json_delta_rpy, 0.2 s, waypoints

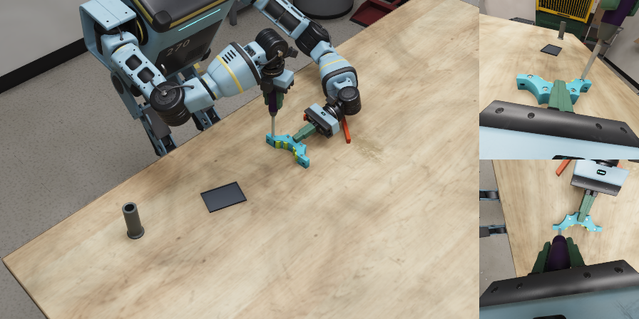R 501 -10 175, -3 7 -100, 97 26 -1, 29. L 564 30 46, -17 -95 -24, -98 18 -1, 0. Base. Camera 1423 -960 1251, -54 47 -70, 68 73 -4

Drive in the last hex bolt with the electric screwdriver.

{"right": {"position": {"x": 2.0, "y": 1.0, "z": -5.0}, "rotation": {"roll": 0.3, "pitch": -0.2, "yaw": 0.0}, "grip": 0.00}, "left": {"position": {"x": -1.8, "y": 1.0, "z": -14.6}, "rotation": {"roll": 2.2, "pitch": 0.2, "yaw": 0.7}}, "base": {"forward": 0.0, "left": -0.3, "turn_left": 0.0}}
